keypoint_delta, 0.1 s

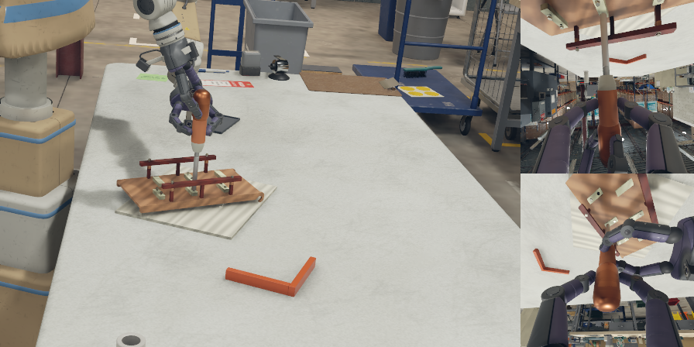R -76 519 1683, 44 90 -5, 14 -1 99, 29, tips 0 -23 145, 0 22 145. L -77 568 1689, 22 31 -92, 97 0 23, 23, tips 0 21 145, 0 -19 145. Base. Camera 739, 3 36 93, 100 -9 0

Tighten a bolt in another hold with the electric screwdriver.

R499504500502501514498501485t500522491i500468485 L500502500486499497515499503t500479491i500532484 B500500500
